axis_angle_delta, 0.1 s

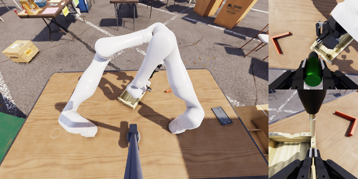R 410 -135 839, 57 -39 -72, -56 -83 0, 4. L 457 -166 993, 0 0 -100, -8 100 0, 32. Camera -90 -2 1573, 54 -2 -84, -3 -100 0

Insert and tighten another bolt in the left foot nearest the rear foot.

right position: 0.0 0.0 -0.2; rotation: 0.40 0.91 0.07 0.2; gripper: 0.5
left position: 0.0 0.0 0.1; gripper: 0.0
